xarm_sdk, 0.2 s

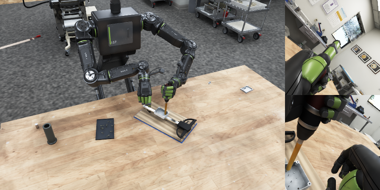R 554 12 91, 32 1 -95, 87 -39 29, 2, tips 18 35 106, 18 59 107, 6 44 74, -10 40 66, -22 39 60. L 592 33 234, -1 -99 13, -99 -1 -14, 0, tips 68 -94 80, 21 -38 74, 5 -32 68, -11 -31 66, -29 -44 75. Base. Camera 1404 -378 907, -73 30 -62, 37 93 1
right.set_servo_cartesian([554.4, 11.9, 91.5, 163.1, -7.6, 68.3])
right.set_gripper_position(16)
right.move_thumb(17.7, 34.9, 105.9)
right.move_index(18.4, 59.4, 107.4)
right.move_middle(6.3, 43.9, 73.9)
right.move_ring(-10.2, 40.5, 65.9)
right.move_little(-21.5, 39.2, 59.6)
left.set_servo_cartesian([591.6, 33.4, 233.7, -47.6, -79.0, 137.8])
left.set_gripper_position(0)
left.move_thumb(67.9, -94.2, 79.7)
left.move_index(21.3, -37.9, 73.8)
left.move_middle(4.9, -32.4, 67.9)
left.move_ring(-10.9, -30.5, 66.2)
left.move_little(-28.7, -44.2, 74.7)
base.move(0.0, 0.0, 0.0)

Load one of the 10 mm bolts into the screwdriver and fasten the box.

right.set_servo_cartesian([554.0, 11.8, 91.8, 163.1, -7.6, 68.3])
right.set_gripper_position(13)
right.move_thumb(17.7, 35.8, 105.9)
right.move_index(18.4, 59.3, 107.2)
right.move_middle(6.1, 44.0, 74.3)
right.move_ring(-10.3, 40.4, 66.0)
right.move_little(-21.4, 39.2, 59.7)
left.set_servo_cartesian([591.5, 33.5, 235.4, -48.1, -78.9, 138.2])
left.move_thumb(64.6, -95.9, 80.0)
left.move_index(21.4, -38.1, 70.2)
left.move_middle(5.0, -34.4, 63.0)
left.move_ring(-11.0, -32.2, 61.9)
left.move_little(-28.8, -44.1, 73.4)
base.move(0.0, 0.1, 0.0)
